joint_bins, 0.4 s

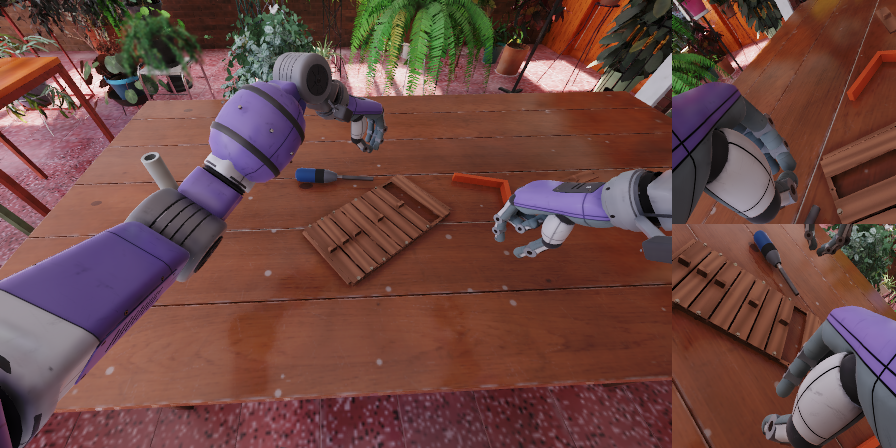R joints 72 61 -36 120 75 -70 0, 483 -197 133, 1 0 -100, 71 71 0, 9, tips 15 30 124, 15 64 125, 7 44 74, -10 40 66. L joints 86 16 -30 73 50 -69 -7, 685 56 133, 9 -19 -98, -81 56 -18, 5, tips 17 -44 118, 21 -60 122, 4 -68 123, -12 -71 122. Torso joints 356. Base. Head 13 50. Camera 182 17 471, 63 14 -77, 22 -97 0

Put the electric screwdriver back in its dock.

128 128 128 128 128 128 128 23 128 128 128 128 128 128 128 128 128 128 128 128 128 128 128 128 128 128 128 75 125 153 138 129 116 132 128 125 130 128 130 128 128 128 128 128 128 128
